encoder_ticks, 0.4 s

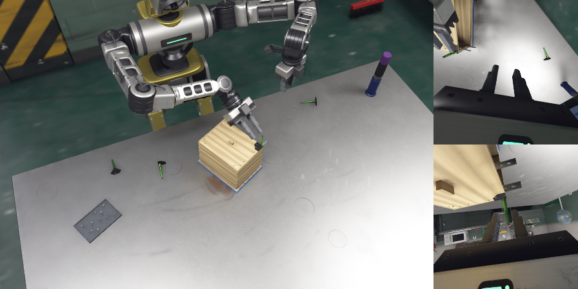R joints 94 -2 -104 96 -144 67 -89, 484 156 954, 73 33 -59, -42 91 -1, 26. L joints 113 65 -93 106 104 -105 68, 400 310 1057, 0 1 -100, -43 90 0, 30. Torso joints 379. Base. Camera 1249 -285 2148, -53 20 -82, 37 93 -1
3117,2028,865,3143,412,2814,1037,26,3333,2788,993,3254,3237,859,2825,30,379,0,0,2048

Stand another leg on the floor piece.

3145,2048,885,3214,433,2859,1053,26,3333,2788,993,3254,3236,859,2825,30,379,0,0,2048
